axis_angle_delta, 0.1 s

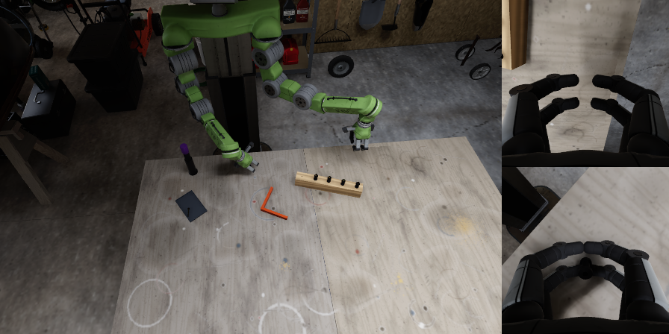R 380 80 20, -32 32 -89, 72 69 0, 0, tips 18 -8 131, 18 5 131, -18 11 130, -18 -11 131. L 402 592 138, -1 0 -100, -100 -1 1, 16, tips 18 16 131, 18 -16 131, -18 -16 131, -18 16 131. Base. Camera 1315 122 1286, -59 -3 -81, 4 100 -7

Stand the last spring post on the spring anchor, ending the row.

right position: 0.9 0.5 0.5; rotation: 0.66 0.55 -0.51 16.6; thumb: 0.0 0.1 -0.1; index: 0.0 -0.3 -0.2; middle: 0.0 -0.2 0.0; ring: 0.0 0.1 -0.1
left position: 0.0 0.0 0.0; gripper: 1.6; thumb: 0.0 0.0 0.0; index: 0.0 0.0 0.0; middle: 0.0 0.0 0.0; ring: 0.0 0.0 0.0
base: 0.0 0.0 0.0
